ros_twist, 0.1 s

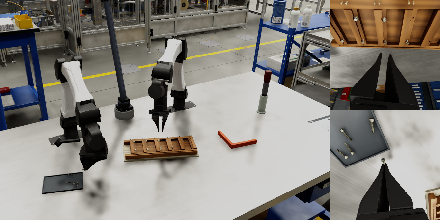R 365 -337 38, 2 9 -100, -86 51 4, 2. L 354 6 106, 31 -19 -93, 57 82 2, 13. Camera 1417 -640 873, -75 47 -48, 52 85 2

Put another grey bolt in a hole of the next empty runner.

right_twist: {linear: {x: -0.079, y: 0.157, z: -0.008}, angular: {x: 0.43, y: 0.21, z: -0.97}}
right_gripper: {position: 0.000}
left_twist: {linear: {x: -0.100, y: -0.036, z: 0.041}, angular: {x: -0.08, y: -0.21, z: -0.15}}
left_gripper: {position: 0.013}
